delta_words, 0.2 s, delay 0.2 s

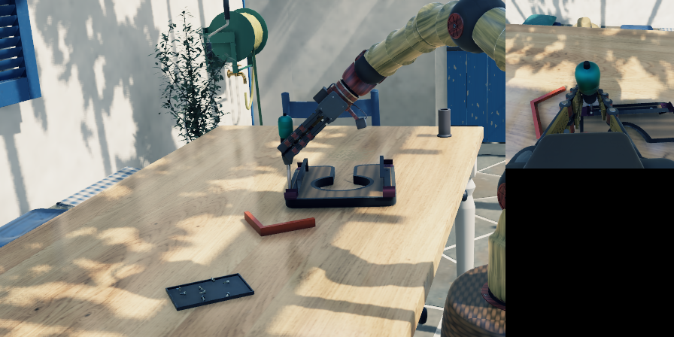R 59 439 1792, -73 67 13, 17 0 98, 30. Base. Camera 591, -2 26 96, 100 8 0

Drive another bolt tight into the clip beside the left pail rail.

R right 1 down 1 away 1 tipaway 0 close 30 B500500500
